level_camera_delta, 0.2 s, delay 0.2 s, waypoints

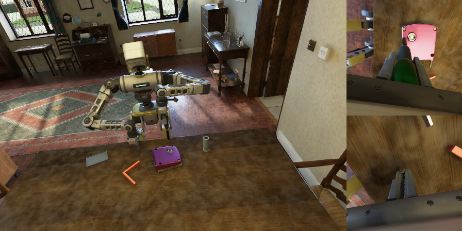R -356 943 1002, 5 100 1, -8 1 -100, 5. L -128 712 986, 1 100 0, 2 0 -100, 34. Base. Camera 987, -6 57 82, 99 11 0

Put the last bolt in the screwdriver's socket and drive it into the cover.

R502492494505491468495 L410500500501499500490 B500500500
